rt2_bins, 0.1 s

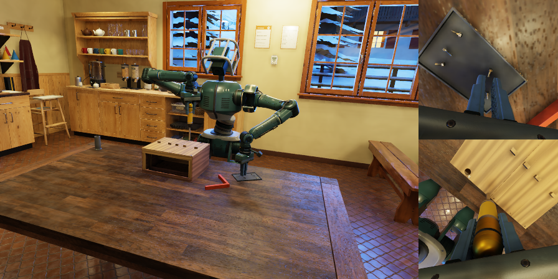R 317 -101 1088, 0 0 -100, 81 -59 0, 31. L 401 266 790, 0 0 -100, 90 -44 0, 10. Base. Camera 1799 502 1369, -92 -29 -27, -32 95 5

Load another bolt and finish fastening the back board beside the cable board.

0 128 128 127 128 128 128 254 128 128 126 128 128 128 231 128 128 128
